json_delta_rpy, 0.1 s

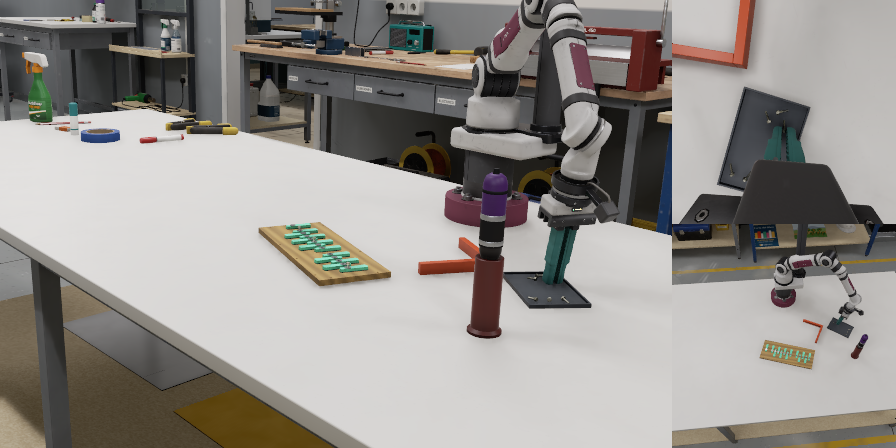R 243 330 776, -8 -18 -98, -91 41 0, 6. Camera 1346 1030 1213, -64 -71 -27, -75 66 2

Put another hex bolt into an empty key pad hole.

{"arm": {"position": {"x": -0.5, "y": 0.0, "z": 3.5}}}
